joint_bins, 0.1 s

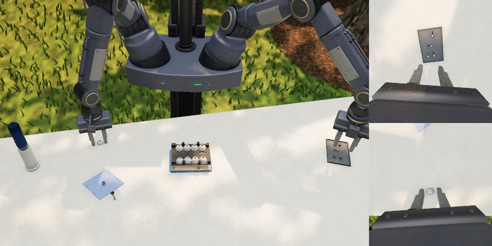R joints -14 54 -43 112 41 22 -68, 404 -293 14, 0 0 -100, 31 -95 0, 33. L joints 21 47 -34 74 12 51 -73, 447 550 87, 0 0 -100, 40 92 0, 40. Torso joints 529. Base. Camera 1233 56 920, -72 -3 -69, -5 100 0

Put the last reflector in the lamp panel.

128 128 128 128 128 128 128 67 128 128 128 128 128 128 128 92 128 128 128 128
